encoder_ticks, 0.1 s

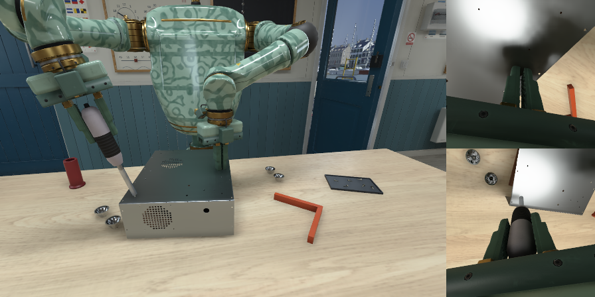R joints 91 36 -88 71 -111 100 -16, 560 -213 254, -7 24 -97, -32 91 25, 31. L joints 88 12 -111 84 108 -79 115, 461 32 120, 0 0 -100, -32 95 0, 5. Torso joints 370. Base. Camera 981 -32 364, -93 13 -35, 14 99 -1
3080,2460,1043,2855,789,3191,1861,31,3053,2183,787,3000,3274,1146,3361,5,370,0,0,2048

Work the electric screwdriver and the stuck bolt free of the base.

3078,2453,1041,2842,794,3196,1852,0,3040,2180,784,2987,3263,1156,3352,3,370,0,0,2048
